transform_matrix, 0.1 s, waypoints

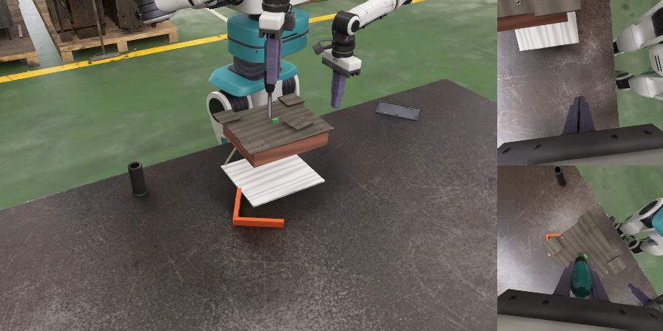R 401 -339 334, 0 0 -100, -53 85 0, 27. L 373 -18 130, 0 1 -100, -97 23 0, 2. Base. Camera 1111 -1067 802, -60 54 -59, 67 74 0
right matrix: -0.847 -0.532 -0.003 0.401 -0.532 0.847 0.000 -0.339 0.002 0.002 -1.000 0.334; gripper: 0.027
left matrix: -0.235 -0.972 -0.001 0.373 -0.972 0.235 0.007 -0.018 -0.006 0.003 -1.000 0.130; gripper: 0.002
base: 0.000 0.000 0.000

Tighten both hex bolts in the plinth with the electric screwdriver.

right matrix: -0.847 -0.531 -0.002 0.402 -0.531 0.847 -0.004 -0.346 0.004 -0.002 -1.000 0.335; gripper: 0.017
left matrix: -0.234 -0.972 -0.001 0.372 -0.972 0.234 -0.002 -0.022 0.002 0.000 -1.000 0.129; gripper: 0.000
